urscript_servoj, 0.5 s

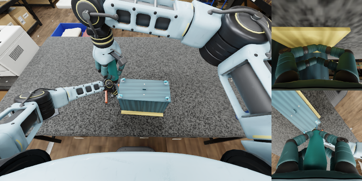R joints 101 -1 -85 82 -81 97 129, 406 91 1119, 2 -1 -100, -70 72 -2, 12, tips 18 -15 129, 19 13 129, -19 7 128, -19 -8 128. L joints 54 29 -91 70 -68 40 12, 462 21 776, -4 -67 -74, 100 -7 0, 0, tips 19 6 108, 19 -6 108, -19 -6 108, -19 6 108. Torso joints 756. Base. Head 0 58. Camera 124 1 1442, 53 0 -85, 0 -100 0
servoj([1.7694, -0.0118, -1.4800, 1.4339, -1.4070, 1.6927, 2.2594]) # right
rq_move(228) # right
set_thumb([0.018, -0.015, 0.129]) # right
set_index([0.019, 0.013, 0.129]) # right
set_middle([-0.019, 0.007, 0.128]) # right
set_ring([-0.019, -0.008, 0.128]) # right
servoj([0.9355, 0.5111, -1.5964, 1.2227, -1.1810, 0.7058, 0.2107]) # left
rq_move(255) # left
set_thumb([0.019, 0.006, 0.108]) # left
set_index([0.019, -0.006, 0.108]) # left
set_middle([-0.019, -0.006, 0.108]) # left
set_ring([-0.019, 0.006, 0.108]) # left
set_torso([0.756])
set_base([0.000, 0.000, 0.0000])
set_head([0.0011, 1.0132])

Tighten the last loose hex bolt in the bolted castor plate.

servoj([1.7501, -0.0030, -1.4984, 1.4556, -1.4233, 1.6710, 2.2682]) # right
rq_move(255) # right
set_thumb([0.016, 0.010, 0.116]) # right
set_index([0.026, -0.023, 0.101]) # right
set_middle([-0.010, -0.016, 0.113]) # right
set_ring([-0.010, 0.016, 0.112]) # right
servoj([0.9351, 0.5109, -1.5970, 1.2226, -1.1819, 0.7048, 0.2108]) # left
set_thumb([0.019, 0.004, 0.106]) # left
set_index([0.019, -0.002, 0.105]) # left
set_middle([-0.019, -0.002, 0.105]) # left
set_ring([-0.019, 0.001, 0.105]) # left
set_base([0.000, 0.000, -0.0003])
